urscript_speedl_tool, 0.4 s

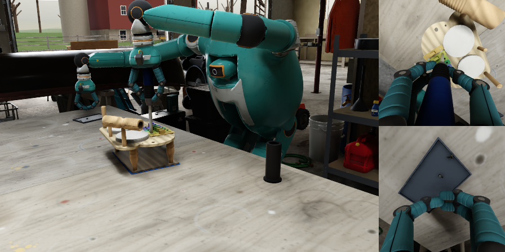R -494 343 1585, 0 100 1, -100 0 -7, 0, tips 0 -5 128, 12 4 129, -12 4 130. L -124 178 991, 4 100 2, -99 4 14, 17, tips 0 18 145, 12 -18 146, -12 -15 147. Base. Camera 383, -1 26 96, 100 3 0

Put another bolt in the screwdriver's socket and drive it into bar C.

speedl(in_tool([0.000, 0.000, 0.000, 0.00, 0.00, 0.00]), a=5) # right
rq_move(254) # right
set_thumb([0.000, 0.000, 0.000]) # right
set_index([0.000, 0.000, 0.000]) # right
set_middle([0.000, 0.000, 0.000]) # right
speedl(in_tool([0.000, 0.000, 0.000, 0.00, 0.00, 0.00]), a=5) # left
rq_move(251) # left
set_thumb([0.000, 0.000, 0.000]) # left
set_index([0.000, 0.000, 0.000]) # left
set_middle([0.000, 0.000, 0.000]) # left
set_base([0.000, 0.000, 0.000])
